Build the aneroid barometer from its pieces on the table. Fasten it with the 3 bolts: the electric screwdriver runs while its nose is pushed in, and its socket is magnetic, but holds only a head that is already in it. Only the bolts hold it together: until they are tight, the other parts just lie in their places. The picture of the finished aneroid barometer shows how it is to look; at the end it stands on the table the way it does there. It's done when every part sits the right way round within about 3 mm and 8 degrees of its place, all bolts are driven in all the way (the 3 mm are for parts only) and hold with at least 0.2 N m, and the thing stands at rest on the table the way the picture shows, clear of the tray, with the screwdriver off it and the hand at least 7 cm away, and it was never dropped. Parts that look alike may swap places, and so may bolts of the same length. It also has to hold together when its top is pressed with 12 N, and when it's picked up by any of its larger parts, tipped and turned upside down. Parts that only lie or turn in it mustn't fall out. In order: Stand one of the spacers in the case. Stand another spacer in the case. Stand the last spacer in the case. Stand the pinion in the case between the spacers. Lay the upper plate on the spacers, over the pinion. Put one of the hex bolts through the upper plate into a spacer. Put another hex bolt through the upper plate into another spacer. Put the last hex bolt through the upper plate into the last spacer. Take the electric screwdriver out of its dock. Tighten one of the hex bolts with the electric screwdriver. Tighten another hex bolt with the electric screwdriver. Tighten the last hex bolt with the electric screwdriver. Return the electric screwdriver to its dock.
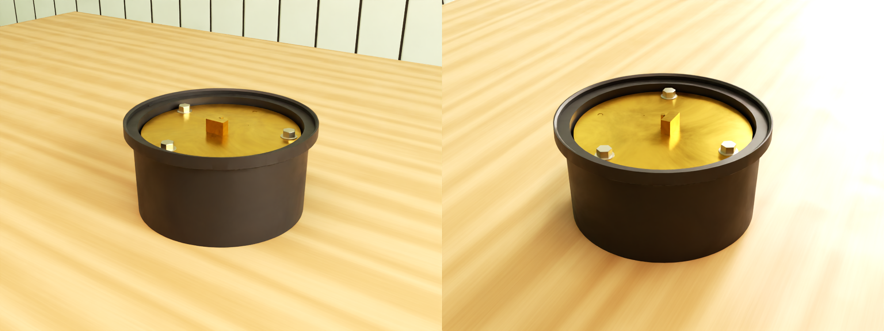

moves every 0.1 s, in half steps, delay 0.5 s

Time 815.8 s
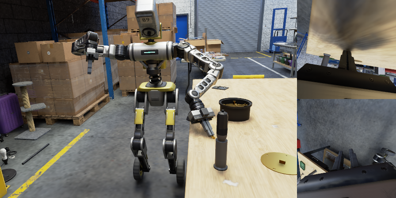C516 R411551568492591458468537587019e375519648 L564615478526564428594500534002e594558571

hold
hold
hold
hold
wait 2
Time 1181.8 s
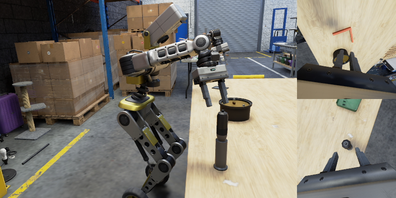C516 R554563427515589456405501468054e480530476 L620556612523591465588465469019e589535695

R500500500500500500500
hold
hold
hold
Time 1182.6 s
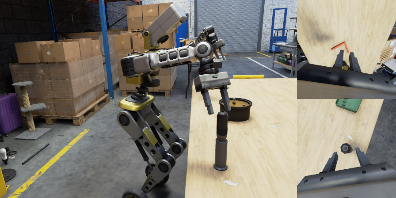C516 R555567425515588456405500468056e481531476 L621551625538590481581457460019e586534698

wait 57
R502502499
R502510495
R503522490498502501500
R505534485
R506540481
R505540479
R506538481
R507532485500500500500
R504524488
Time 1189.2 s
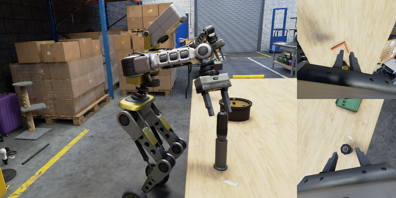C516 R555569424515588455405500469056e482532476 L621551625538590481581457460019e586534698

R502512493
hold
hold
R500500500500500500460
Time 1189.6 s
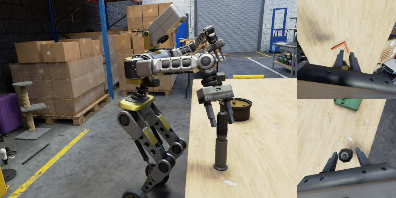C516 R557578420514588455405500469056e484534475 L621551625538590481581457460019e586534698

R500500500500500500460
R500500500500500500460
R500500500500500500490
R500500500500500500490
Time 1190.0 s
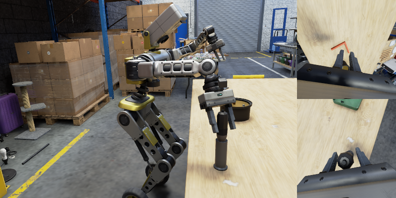C516 R557581418514588455405500469056e485535475 L621551625538590481581457460019e586534698

R500500500500500500490
hold
hold
hold
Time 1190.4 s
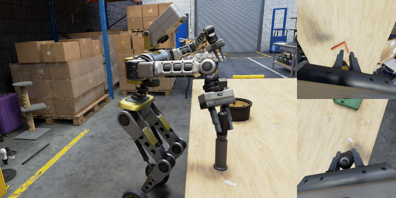C516 R557581418514588455405500469034e485535475 L621551625538590481581457460019e586534698

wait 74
R500486500
R500468500
R500438500 L501500502
R501416502e510466505
R503400501
R503392501
R505388507
R507392514500496500500
R524418542500488500500
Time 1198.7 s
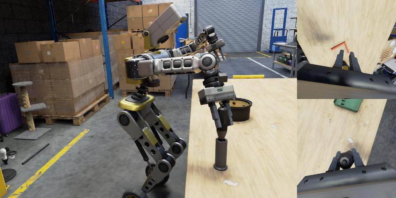C516 R557575418514588455405500469034e486533476 L621551625538590481581457459019e586534698

R541450570500480500500
R554478587498474501500
R556496592500470500500
R558506594502470499500
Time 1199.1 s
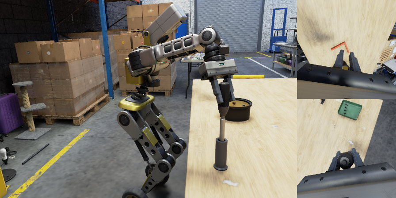C516 R558553418514588455405500469034e490525478 L621551625538590481581457460019e586534698

R558508594502470499500
R559508595500470500500
R556506594500470500500e521492505
R556506594500470500500
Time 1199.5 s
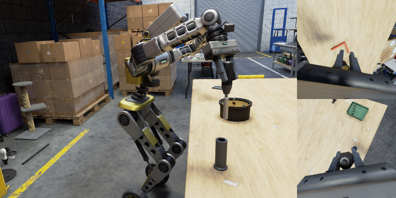C516 R565541431520588457410499457034e493520479 L621551625538590481581457460019e586534698

R556506594500470500500
R558508594502470499500
R558506594502470499500
R559504595500470500500
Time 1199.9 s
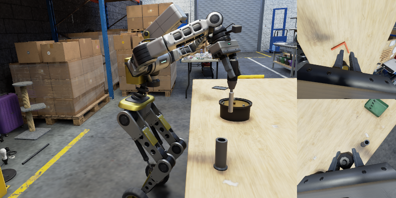C516 R578542451529588463422500438034e495520480 L621551625538590481581457460019e586534698

R557504596500472500500
R556506594500472500500e548490525
R556508594500470500500
R556506594500470500500
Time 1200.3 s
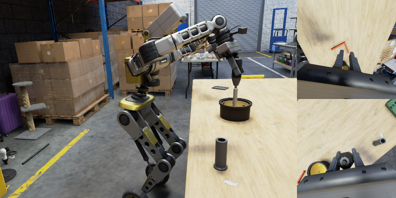C516 R590544471537588470437500422034e502519482 L621551625538590481581457460019e586534699

R557506596502470499500
R558504594501470497500
R555510591499472498500
R544526573500478500500
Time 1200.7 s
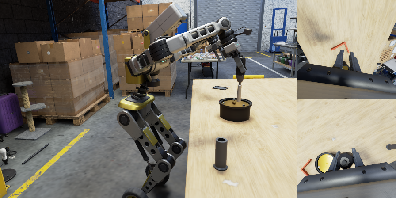C516 R602546491542588479455500411034e512518486 L621551625538590481581457460019e586534699

R532544552500484500500
R516548526500490500500
R503538509
R498518501
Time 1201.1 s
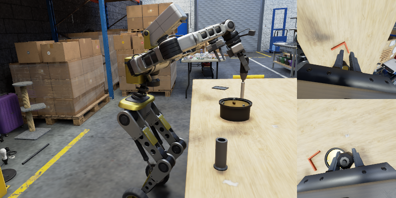C516 R614547512546588489476500403034e524518493 L621551625538590481581457460019e586534699

hold
hold
hold
hold
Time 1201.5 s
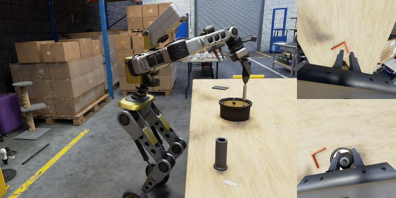C516 R622556523547588495489500401034e531521498 L621551625538590481581457460019e586534699

hold
R500498500
hold
hold
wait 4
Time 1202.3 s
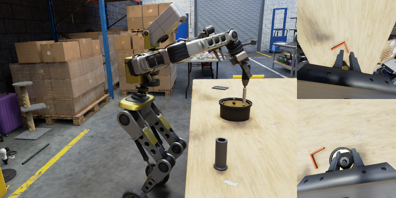C516 R622558523547588495489500401034e531523498 L621551625538590481581457460019e586534699

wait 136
R498504501
R497510499500502500500
R497510499
hold
R500498500
hold
hold
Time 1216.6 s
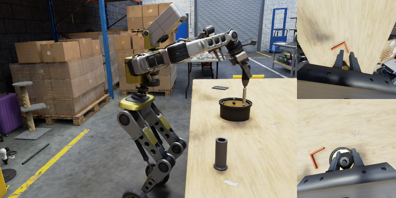C516 R622559524547588495489500401034e531523498 L621551625538590481581457460019e586534699

hold
hold
hold
hold
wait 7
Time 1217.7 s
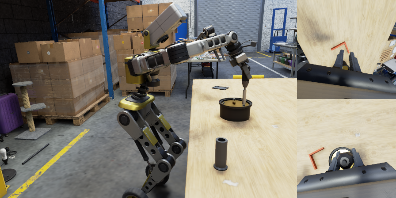C516 R622560523547588494488500401034e531523497 L621551625538590481581457460019e586534699

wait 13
R498500501
R498506501
R500512500
R500514500
R500512500
R498512501
R500514500
R500514500
hold
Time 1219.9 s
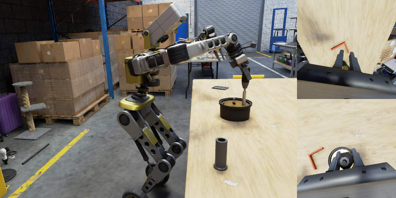C516 R622562523547588494488500401034e531524497 L621551625538590481581457460019e586534699

R500514500
R500514500
R500514500
R500516500
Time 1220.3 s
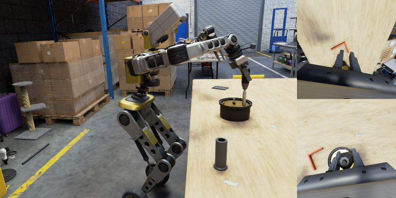C516 R622563523547588494488500401034e531525497 L621551625538590481581457460019e586534699

hold
hold
R500516500
hold
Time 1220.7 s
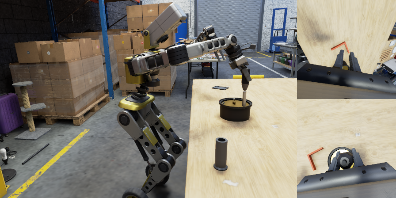C516 R621563523547588494488500401034e531525496 L621551625538590481581457460019e586534699

hold
R500516500
hold
R500516500
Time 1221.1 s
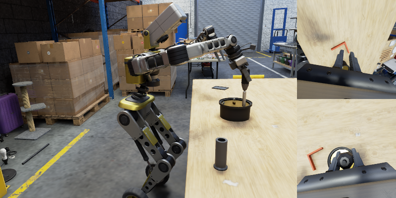C516 R621564523547588494488500401034e531525496 L621551625538590481581457460019e586534699

hold
R500516500
hold
R500516500
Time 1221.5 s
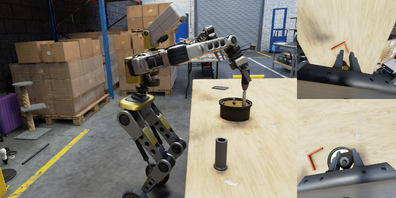C516 R621564523547588494488500401034e531525496 L621551625538590481581457460019e586534699

hold
R500516500
hold
R500516500
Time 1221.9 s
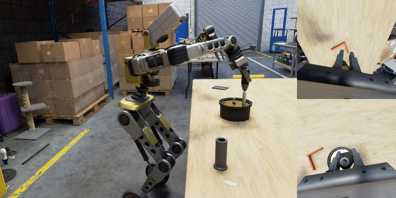C516 R621564523547588494488500401034e531525496 L621551625538590481581457460019e586534699

hold
R500516500
hold
R500516500
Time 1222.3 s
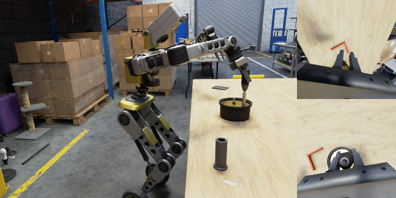C516 R621565523547588494488500401034e531526496 L621551625538590481581457460019e586534699

hold
R500518500
hold
hold
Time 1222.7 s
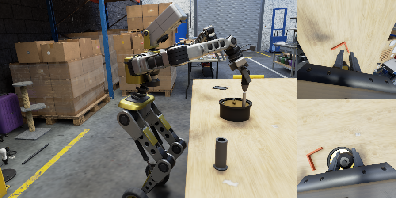C516 R621565523547588494488500401034e531526496 L621551625538590481581457460019e586534699

hold
hold
hold
hold
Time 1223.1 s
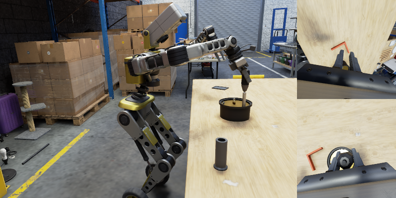C516 R621565523547588494488500401034e531526496 L620551625538590481581457460019e586534699

hold
hold
hold
hold
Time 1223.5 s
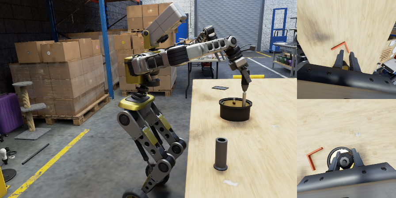C516 R621565523547588494488500401034e531526496 L620551625538590481581457460019e586534699

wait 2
Re509544497
hold
R500516500
R500510500
R500502500
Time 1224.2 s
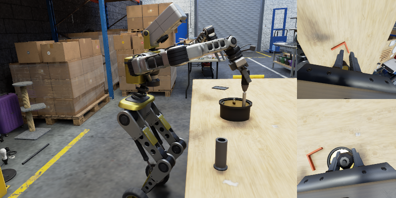C516 R621565523547588494488500401034e531526496 L620551625538590481581457460019e586534699

R500494500
R500488500
R500484500
R500474500
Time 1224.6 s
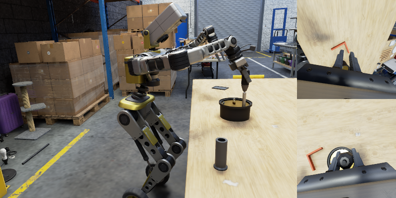C516 R621565523547588494488500401034e532530496 L621551625538590481581457460019e586534699

R498472501
R498478501
R500488500
hold
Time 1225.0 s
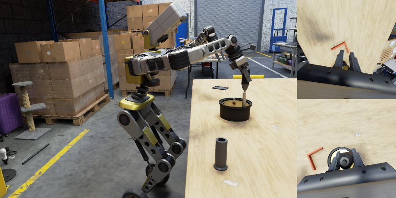C516 R622564523547588495488500401034e532530496 L621551625538590481581457460019e586534699

hold
hold
hold
hold
